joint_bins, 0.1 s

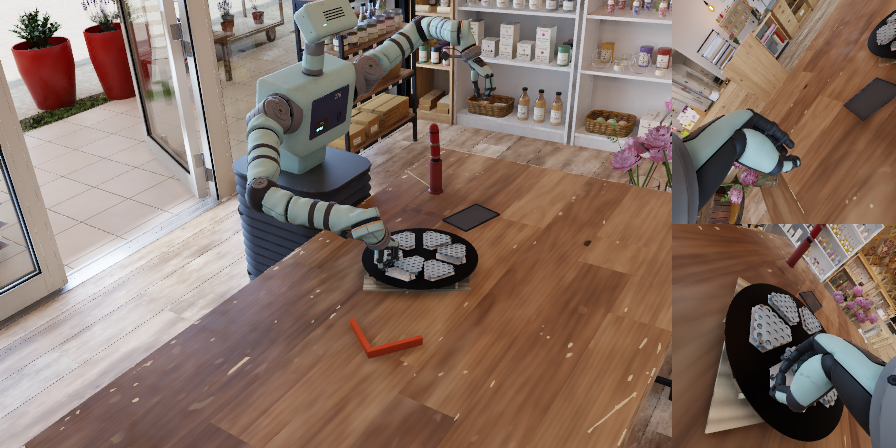R joints 51 62 -38 73 133 -91 -50, 540 -327 39, 0 -3 -100, 7 100 -3, 0, tips 15 32 90, 16 46 92, 5 37 55. L joints 58 105 -28 121 115 -76 55, 468 332 296, 0 0 -100, -98 18 0, 10, tips 13 -27 105, 18 -51 105, 3 -50 105. Torso joints 187. Base. Camera 1396 -1573 1007, -55 68 -48, 80 60 -7

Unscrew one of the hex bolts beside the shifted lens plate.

128 128 128 128 128 128 128 1 128 128 128 128 128 128 128 128 128 128 128 128 128 128 128 128 32 128 128 128 128 128 128 128 128 128 128 128 128 128
